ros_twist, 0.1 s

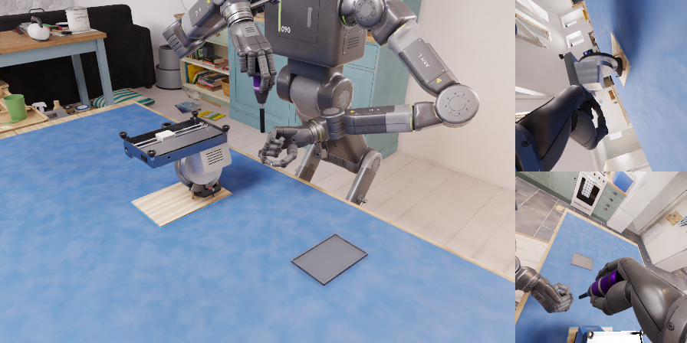R 383 164 327, -6 4 -100, 35 94 1, 28, tips 17 27 125, 24 69 125, 6 69 125, -10 43 56, -22 42 51. L 378 194 119, 89 34 -30, -37 92 -8, 0, tips 19 -40 106, 19 -53 107, 7 -44 67, -10 -42 59, -21 -41 54. Base. Camera 1058 834 621, -62 -62 -49, -71 70 0

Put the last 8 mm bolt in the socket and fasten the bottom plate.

right_twist: {linear: {x: -0.030, y: 0.048, z: -0.099}, angular: {x: -0.07, y: -0.01, z: 0.02}}
right_gripper: {position: 0.013}
right_thumb: {thumb_x: 0.000, thumb_y: 0.000, thumb_z: 0.000}
right_index: {index_x: 0.000, index_y: 0.000, index_z: 0.000}
right_middle: {middle_x: 0.000, middle_y: 0.000, middle_z: 0.000}
right_ring: {ring_x: 0.000, ring_y: 0.000, ring_z: 0.000}
right_little: {little_x: 0.000, little_y: 0.000, little_z: 0.000}
left_twist: {linear: {x: -0.028, y: -0.018, z: 0.031}, angular: {x: 0.26, y: -0.13, z: -0.05}}
left_gripper: {position: 0.001}
left_thumb: {thumb_x: 0.000, thumb_y: 0.000, thumb_z: 0.000}
left_index: {index_x: 0.000, index_y: 0.000, index_z: 0.000}
left_middle: {middle_x: 0.000, middle_y: 0.000, middle_z: 0.000}
left_ring: {ring_x: 0.000, ring_y: 0.000, ring_z: 0.000}
left_little: {little_x: 0.000, little_y: 0.000, little_z: 0.000}
cmd_vel: {linear: {x: 0.000, y: 0.000}, angular: {z: 0.00}}
